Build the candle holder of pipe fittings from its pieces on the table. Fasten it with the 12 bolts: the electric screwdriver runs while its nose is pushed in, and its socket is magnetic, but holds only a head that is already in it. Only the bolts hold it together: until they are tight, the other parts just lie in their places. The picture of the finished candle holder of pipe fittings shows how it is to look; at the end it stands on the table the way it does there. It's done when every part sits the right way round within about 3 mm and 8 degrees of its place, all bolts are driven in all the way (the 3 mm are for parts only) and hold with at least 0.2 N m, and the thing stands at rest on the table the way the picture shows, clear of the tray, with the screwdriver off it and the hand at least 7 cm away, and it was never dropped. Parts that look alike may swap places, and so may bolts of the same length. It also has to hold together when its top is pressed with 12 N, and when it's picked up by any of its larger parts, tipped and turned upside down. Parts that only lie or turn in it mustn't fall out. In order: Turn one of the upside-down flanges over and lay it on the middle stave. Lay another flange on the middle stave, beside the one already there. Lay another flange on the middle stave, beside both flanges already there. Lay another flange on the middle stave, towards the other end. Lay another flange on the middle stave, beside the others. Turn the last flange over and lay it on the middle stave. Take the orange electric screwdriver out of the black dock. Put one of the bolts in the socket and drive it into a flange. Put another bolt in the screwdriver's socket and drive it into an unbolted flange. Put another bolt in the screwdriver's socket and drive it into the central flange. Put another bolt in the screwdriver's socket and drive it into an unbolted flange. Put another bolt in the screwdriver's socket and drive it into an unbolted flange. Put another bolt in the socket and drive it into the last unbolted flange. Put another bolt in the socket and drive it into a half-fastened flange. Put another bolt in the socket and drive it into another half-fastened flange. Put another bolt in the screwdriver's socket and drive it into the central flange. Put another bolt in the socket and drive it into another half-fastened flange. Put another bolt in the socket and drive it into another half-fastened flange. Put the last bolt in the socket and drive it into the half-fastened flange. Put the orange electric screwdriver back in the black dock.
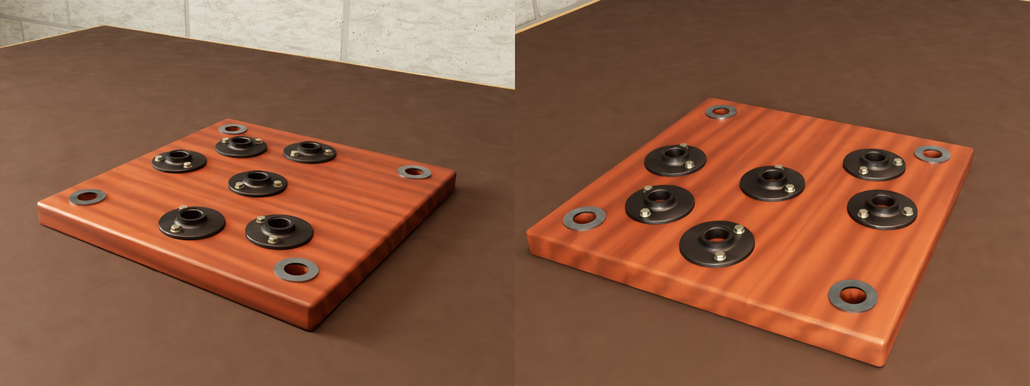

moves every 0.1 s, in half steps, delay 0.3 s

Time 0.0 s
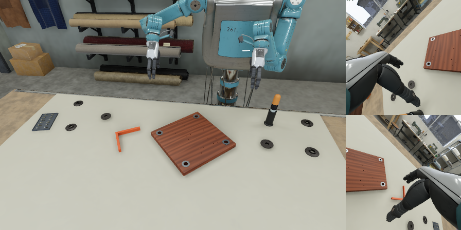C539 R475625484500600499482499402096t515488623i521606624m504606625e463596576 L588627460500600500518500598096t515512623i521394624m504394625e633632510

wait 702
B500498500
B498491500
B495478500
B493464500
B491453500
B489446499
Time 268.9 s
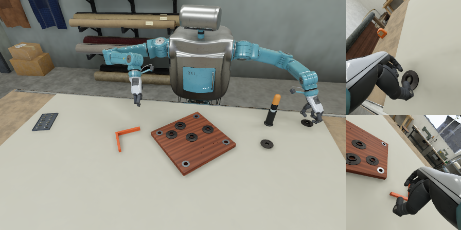C539 R453665472501600499499499400023t516520606i517573608m506544574e405632550 L678695464499600502458497591021t517478607i517428608m506456574e667650557

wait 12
L500502500
L500506500
L500512500
L500518500
L500520500
L500518500
L499516502
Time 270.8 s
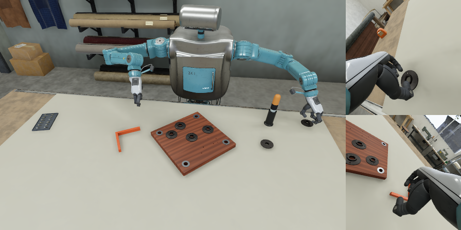C539 R453665472500600499499499400023t516520606i517573608m506544574e405632550 L677696464499600502458497591021t517478607i517428608m506456574e667650557

L500512500
L500506500
L500502500
L500502500t500498500i500502500
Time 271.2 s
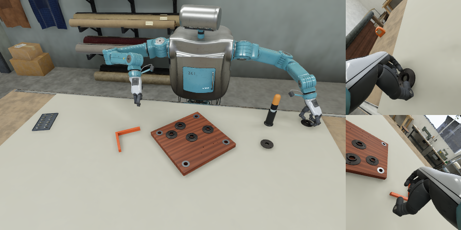C539 R453665472500600499499499400023t516520606i517573608m506544574e405632550 L677700464499600502458497591021t517478607i517428608m506456574e667651558

Lt501492500i501508500
Lt500494500i500501500
Lt500497499i500502499m500500499
Lt500498499i500501499m500500497
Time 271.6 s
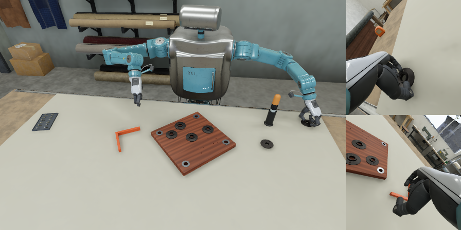C539 R453665472500600499499499400023t516520606i517573608m506544574e405632550 L677701464499600502458497591021t517478607i517429608m506456574e667651558

Li500503499
Lt500497499i500504499m500500497
Lt501496499i501504499m500500497
Li501505499m500500497
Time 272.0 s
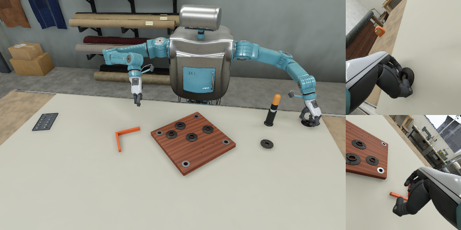C539 R453665472500600499499499400023t516520606i517573608m506544574e405632550 L677701464499600502458497591013t517472606i517433607m506456572e667651558

Lm500500497
Lt501495498m500500497
Lm500500497
Lm500500497
Lm500500497
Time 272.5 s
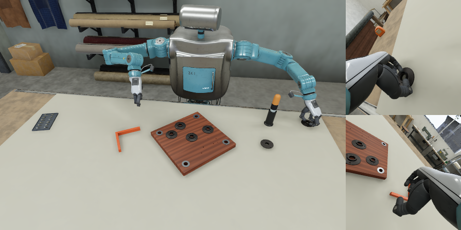C539 R453665472500600499499499400023t516520606i517573608m506544574e405632550 L678701464499600502458497591012t517472606i518434607m506456568e667651558

hold
Li500505498m500499498
hold
hold
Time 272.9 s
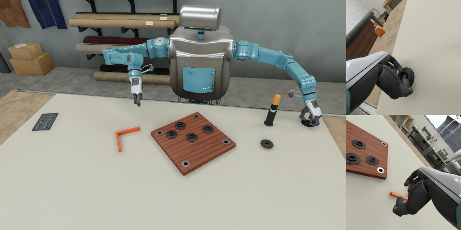C539 R453665472500600499499499400023t516520606i517573608m506544574e405632550 L678701464499600502458497591012t518472606i518434607m506456565e667651558

Lt500495498i501505498
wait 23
L500500500
L500498500
L500492500
L500480500e500502500
L500470500
L500460500
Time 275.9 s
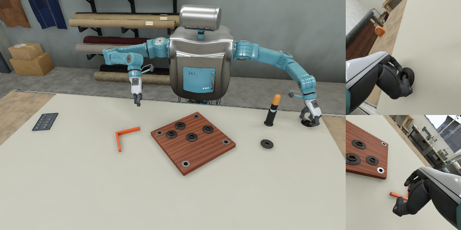C539 R453665472500600499499499400023t516520606i517573608m506544574e405632550 L678701464499600502458497591012t518472606i518434607m506455563e667651558

L500452500
L499450502e504494495
L500448500
L500448500
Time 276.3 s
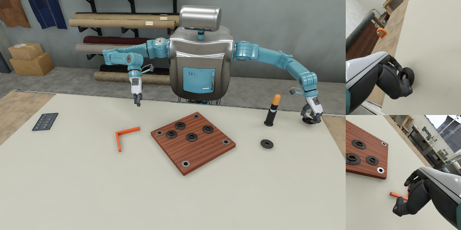C539 R453665472500600499499499400023t516520606i517573608m506544574e404633550 L678695464499600502458497591012t518472606i518434607m506455563e667650558

L500448500
L500450500
L498450499e504494487
L500450500
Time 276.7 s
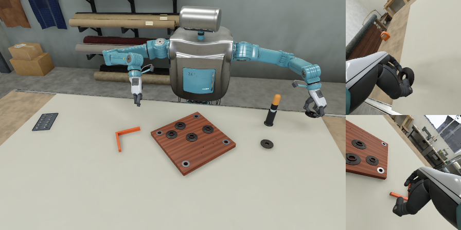C539 R453665472500600499499499400023t516520606i517573608m506544574e404633550 L677684464499600502458497591012t518472606i518434607m506455563e668648557

L500450500
L498450499t499495498i501506498
L494448498
L489444496e506488475
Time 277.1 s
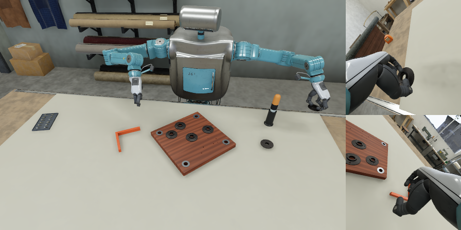C539 R453665472500600499499499400023t516520606i517573608m506544574e404633550 L677673464499600502459498591012t518472606i518434607m506455563e669646554

L481440494502502501500
L471438491
L462442488
L454446486500502500500
